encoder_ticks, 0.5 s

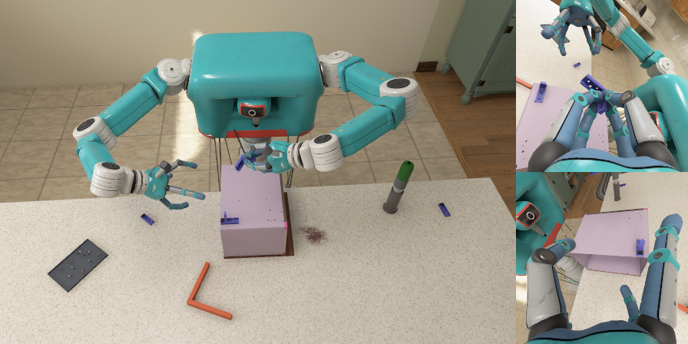R joints 69 57 -38 79 134 -93 84, 479 -192 255, -31 79 -54, 62 -26 -74, 93, tips 0 -55 123, 92 0 112, 0 52 123, -96 0 109. L joints 108 46 -85 80 -10 61 -81, 458 -27 329, -33 -84 -44, -27 -36 89, 4, tips 0 9 123, 6 0 123, 0 -9 124, -6 0 124. Torso joints 334. Base. Camera 1151 -21 1088, -65 2 -76, 3 100 -1
2837,2694,1620,2948,3575,986,3007,93,0,-55,123,92,0,112,0,52,123,-96,0,109,3273,2576,1081,2954,1935,2738,1122,4,0,9,123,6,0,123,0,-9,124,-6,0,124,334,0,0,2048

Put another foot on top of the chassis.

2752,2850,1606,3107,3452,966,2963,59,0,-41,121,96,0,108,0,29,111,-96,0,109,3464,2547,952,2951,1931,2765,1509,0,0,-8,112,-13,2,110,-2,15,108,18,2,106,334,0,0,2048
